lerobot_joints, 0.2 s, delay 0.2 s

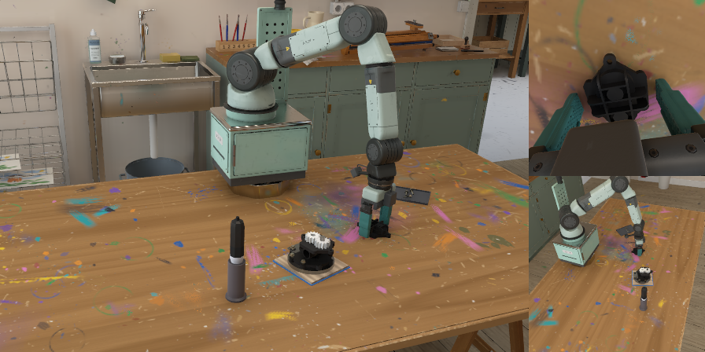R joints -40 58 -10 108 29 17 -22, 378 204 16, 0 -1 -100, 47 -88 0, 93. Camera 1626 -619 775, -86 34 -39, 35 94 4
{"j1.pos": -39.5, "j2.pos": 58.2, "j3.pos": -9.7, "j4.pos": 107.8, "j5.pos": 29.0, "j6.pos": 16.8, "j7.pos": -21.8, "grip.pos": 99}

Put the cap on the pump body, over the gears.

{"j1.pos": -39.3, "j2.pos": 58.7, "j3.pos": -9.3, "j4.pos": 107.7, "j5.pos": 28.9, "j6.pos": 16.3, "j7.pos": -22.1, "grip.pos": 99}
